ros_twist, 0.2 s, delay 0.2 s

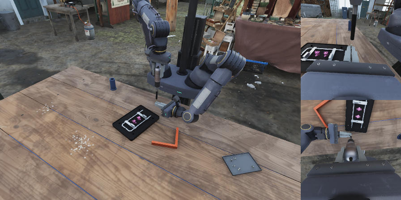R 421 -2 1048, 0 0 -100, -4 -100 0, 34. L 425 8 846, -22 -95 -20, -97 23 -2, 2. Base. Camera 1104 316 1474, -69 -36 -63, -48 88 2

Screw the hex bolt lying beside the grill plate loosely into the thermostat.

right_twist: {linear: {x: 0.000, y: 0.000, z: 0.000}, angular: {x: 0.00, y: 0.00, z: 0.00}}
right_gripper: {position: 0.000}
left_twist: {linear: {x: -0.001, y: -0.002, z: 0.007}, angular: {x: 0.00, y: 0.00, z: 0.00}}
left_gripper: {position: 0.000}
cmd_vel: {linear: {x: 0.000, y: 0.000}, angular: {z: 0.00}}
